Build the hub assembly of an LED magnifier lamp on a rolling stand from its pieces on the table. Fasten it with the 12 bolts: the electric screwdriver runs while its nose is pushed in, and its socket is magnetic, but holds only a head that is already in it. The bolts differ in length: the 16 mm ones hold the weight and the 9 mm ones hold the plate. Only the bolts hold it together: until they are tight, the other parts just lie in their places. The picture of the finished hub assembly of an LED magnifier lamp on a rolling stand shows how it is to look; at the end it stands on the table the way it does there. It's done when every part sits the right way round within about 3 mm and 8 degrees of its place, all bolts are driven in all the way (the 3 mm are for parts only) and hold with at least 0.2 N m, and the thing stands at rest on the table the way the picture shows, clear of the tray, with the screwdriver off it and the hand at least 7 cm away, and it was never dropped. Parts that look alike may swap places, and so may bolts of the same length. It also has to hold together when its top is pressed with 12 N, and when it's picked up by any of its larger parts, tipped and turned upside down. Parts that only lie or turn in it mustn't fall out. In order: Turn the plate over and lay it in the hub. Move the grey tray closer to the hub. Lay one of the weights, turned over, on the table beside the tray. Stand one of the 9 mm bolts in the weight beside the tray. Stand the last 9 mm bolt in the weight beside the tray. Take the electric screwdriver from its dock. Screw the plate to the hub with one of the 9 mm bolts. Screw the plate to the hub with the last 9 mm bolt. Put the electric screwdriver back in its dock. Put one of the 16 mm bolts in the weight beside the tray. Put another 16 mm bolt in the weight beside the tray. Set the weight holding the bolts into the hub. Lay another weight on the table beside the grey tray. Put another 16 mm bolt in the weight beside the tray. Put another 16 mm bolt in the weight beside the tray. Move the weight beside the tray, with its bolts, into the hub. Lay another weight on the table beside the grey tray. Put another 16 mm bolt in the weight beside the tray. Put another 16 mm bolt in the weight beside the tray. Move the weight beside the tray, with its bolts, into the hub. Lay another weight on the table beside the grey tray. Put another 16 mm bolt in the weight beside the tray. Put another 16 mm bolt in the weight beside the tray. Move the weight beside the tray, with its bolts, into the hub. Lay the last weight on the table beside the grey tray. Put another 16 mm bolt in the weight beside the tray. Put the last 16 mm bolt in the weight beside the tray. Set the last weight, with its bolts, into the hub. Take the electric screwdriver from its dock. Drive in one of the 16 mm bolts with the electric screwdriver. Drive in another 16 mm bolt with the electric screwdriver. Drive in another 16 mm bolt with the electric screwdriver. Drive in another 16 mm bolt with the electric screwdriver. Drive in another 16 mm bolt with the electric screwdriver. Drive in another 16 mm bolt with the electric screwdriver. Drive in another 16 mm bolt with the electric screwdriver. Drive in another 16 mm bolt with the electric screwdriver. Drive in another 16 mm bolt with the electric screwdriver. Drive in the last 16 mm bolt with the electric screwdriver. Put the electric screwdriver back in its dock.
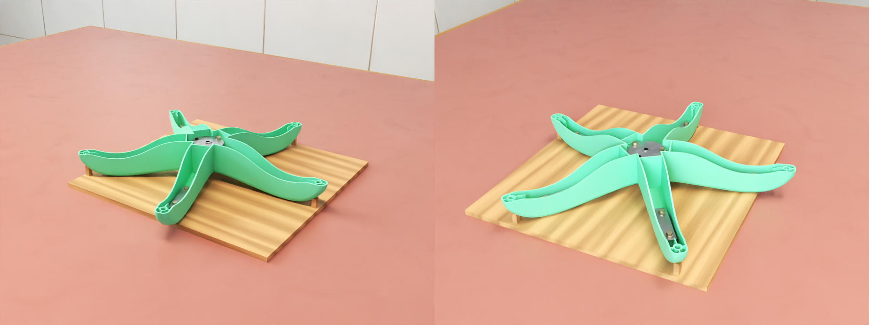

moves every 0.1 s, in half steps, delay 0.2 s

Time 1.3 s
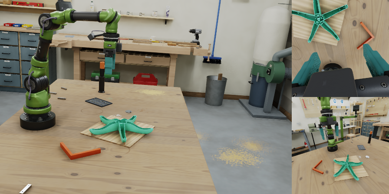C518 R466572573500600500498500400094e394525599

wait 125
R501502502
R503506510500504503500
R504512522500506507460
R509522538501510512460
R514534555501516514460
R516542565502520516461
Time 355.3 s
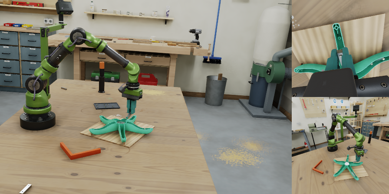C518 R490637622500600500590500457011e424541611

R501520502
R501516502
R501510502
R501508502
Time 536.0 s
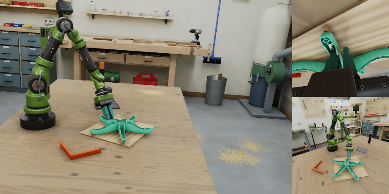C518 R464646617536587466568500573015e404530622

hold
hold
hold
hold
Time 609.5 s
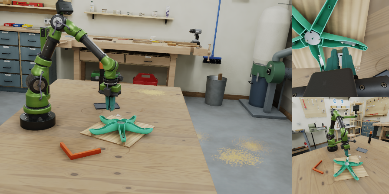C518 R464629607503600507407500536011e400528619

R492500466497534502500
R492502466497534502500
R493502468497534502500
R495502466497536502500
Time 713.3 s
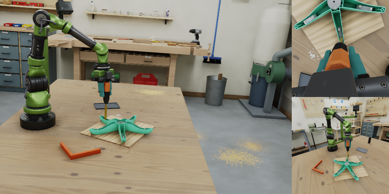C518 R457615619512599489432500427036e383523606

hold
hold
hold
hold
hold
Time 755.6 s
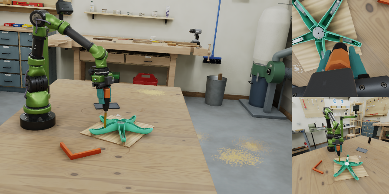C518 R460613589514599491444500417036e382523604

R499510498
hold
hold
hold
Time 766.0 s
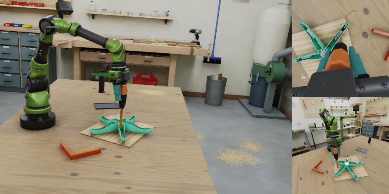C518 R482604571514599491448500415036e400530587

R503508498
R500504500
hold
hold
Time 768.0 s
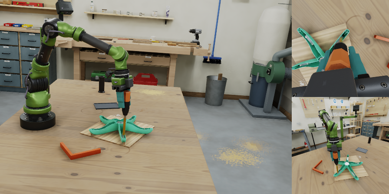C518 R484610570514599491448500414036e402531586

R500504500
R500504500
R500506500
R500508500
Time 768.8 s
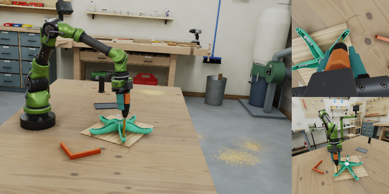C518 R484612570514599491448499415036e403531585

hold
R500508500
R498508501
hold
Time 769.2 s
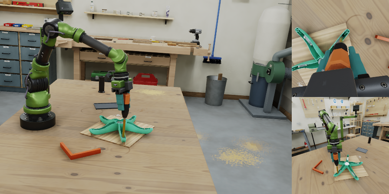C518 R484613570514599491448499415036e403531585

hold
R500508500
R500510500
hold
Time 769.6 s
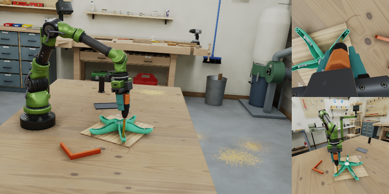C518 R484613570515598490448499414036e402531585

hold
hold
hold
hold
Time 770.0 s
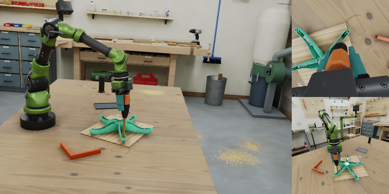C518 R484613570514599491448499414036e403531585

hold
hold
R500508500
hold
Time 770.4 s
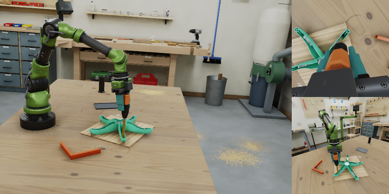C518 R484613570514599491448499414036e403531585

hold
R498508501
hold
hold
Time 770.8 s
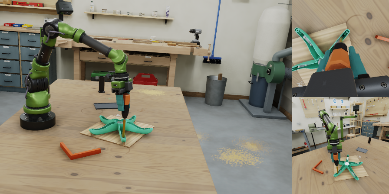C518 R484613570514599491448499414036e403531585

hold
hold
R500510500
hold
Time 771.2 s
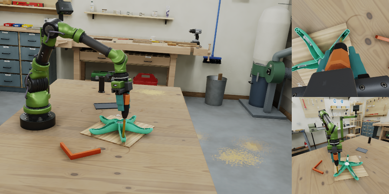C518 R484613570515598490448499414036e403531585

hold
hold
R498508501
hold
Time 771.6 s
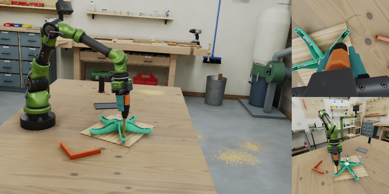C518 R484614570514599491448499414036e403531585

hold
hold
hold
hold
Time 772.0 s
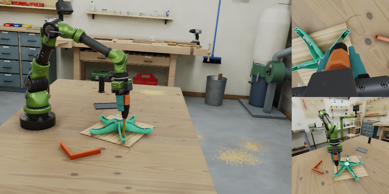C518 R484614570514598490448499414036e403531585

R500508500
hold
hold
R498508501
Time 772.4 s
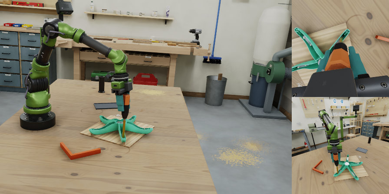C518 R484614570514599491448499415036e403531585

hold
hold
R500508500
hold
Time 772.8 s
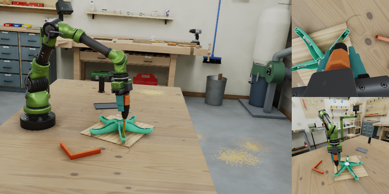C518 R484614570514598490448499415036e403531585

hold
hold
R498510501e502504489
hold
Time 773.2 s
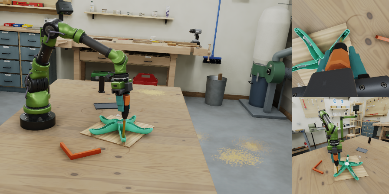C518 R484614570514599491448499415036e403531585

hold
hold
hold
hold
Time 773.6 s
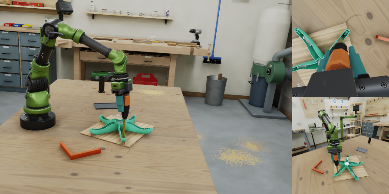C518 R484614570514598490448499414036e403531584

hold
hold
hold
hold
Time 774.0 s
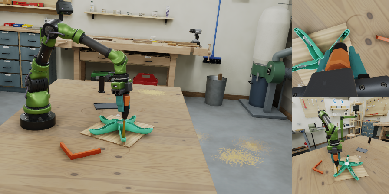C518 R484614570514598490448499414036e403531584

R500508500
hold
hold
hold
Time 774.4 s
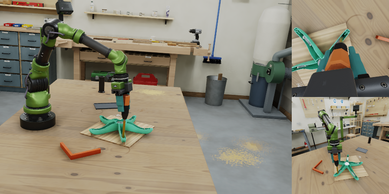C518 R484614570514599491449499414036e403532584

hold
hold
hold
hold
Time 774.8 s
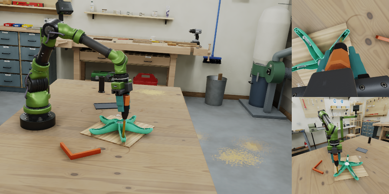C518 R484614570514599491448499414036e403532584

hold
hold
R500502500
R500498500
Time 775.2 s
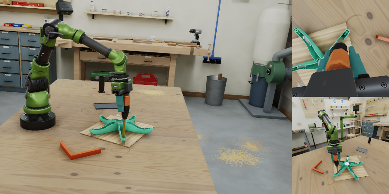C518 R484614570514599491448499414036e403532584

R500498500502496499500
R500498500500492500500
R500498500500494500500
R500494500500496500500
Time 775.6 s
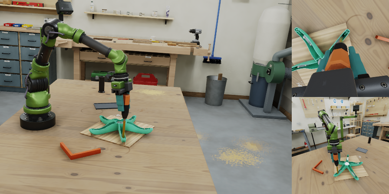C518 R484614570515599491449500414036e402531584

R500486500
R500482500
R500488500
hold
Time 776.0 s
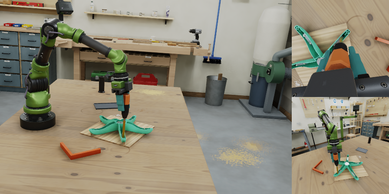C518 R484613570515599491452499412036e402531584

hold
hold
hold
hold
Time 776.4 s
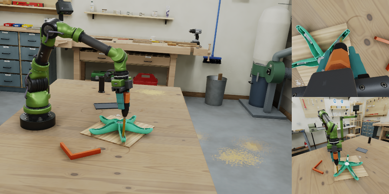C518 R484611570515599491452500412036e402531584

hold
hold
hold
hold
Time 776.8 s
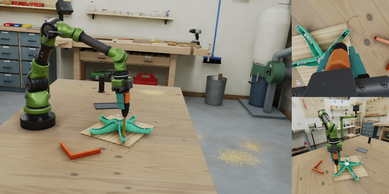C518 R484611570515599491452499412036e402531584

hold
hold
R500494500
R501490502
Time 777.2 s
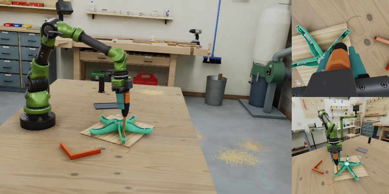C518 R484611570515599491452499412036e402531584

R499486508
R499484518
R499486526
R499488528
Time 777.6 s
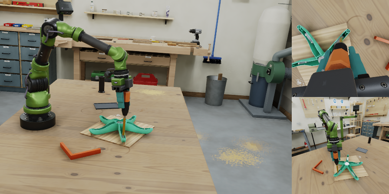C518 R484610570515599491452499412036e401531585

R498492527
R498496521
R501498512
R501498504
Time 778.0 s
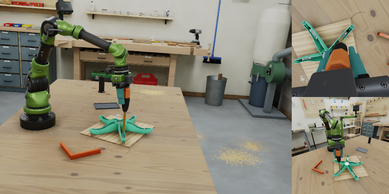C518 R483608576515599491452499412036e400529588

hold
hold
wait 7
R498502501
R497508502
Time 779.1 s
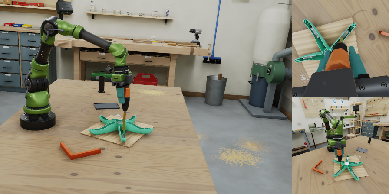C518 R483608578515599491452499412036e400529588

R495510504
R495510504
R498508501
R500506500
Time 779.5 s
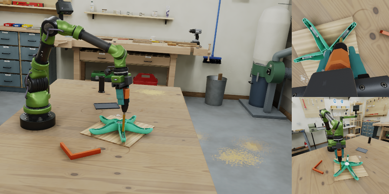C518 R482610578515599491452499412036e400529588

hold
R498502501
R500506500
R500506500
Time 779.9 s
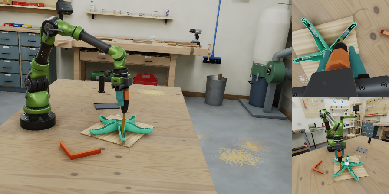C518 R482611578515599491452499412036e400529588

R500506500
R500508500
hold
R497506500
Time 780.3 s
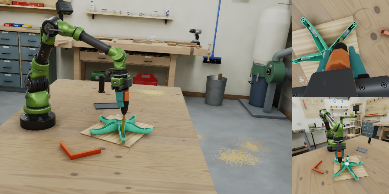C518 R482612578515599491452499412036e401530588

R497508500502500499500
R497510500
R498510501
hold
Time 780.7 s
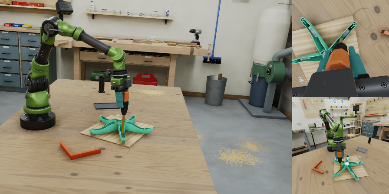C518 R482613578515599491452500412036e400529588

hold
R498508501
hold
hold
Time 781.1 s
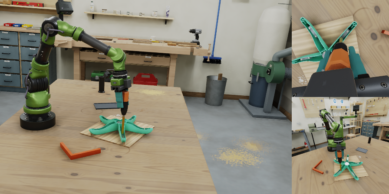C518 R482613578515598491452500412036e400529588

R498510501
hold
hold
R500508500
